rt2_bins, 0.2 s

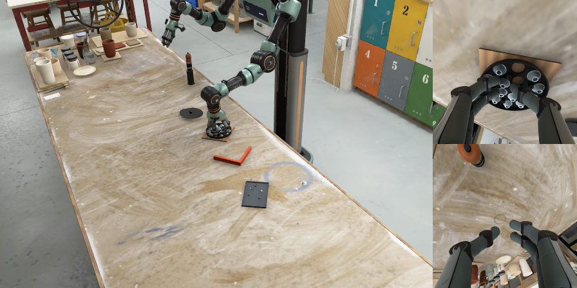R 503 -359 255, 36 -10 -93, 74 64 22, 16, tips 0 -17 146, 12 16 147, -12 16 147. L 518 312 30, -24 -18 -96, 77 -64 -7, 16, tips 0 17 145, 12 -16 146, -12 -15 146. Base. Camera 1237 1830 1108, -34 -75 -57, -89 45 -6

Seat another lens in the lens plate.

0 128 128 128 128 128 128 221 128 128 128 128 128 128 128 128 128 128 128 130 128 128 128 218 128 128 128 128 128 128 128 128 128 128 128 128
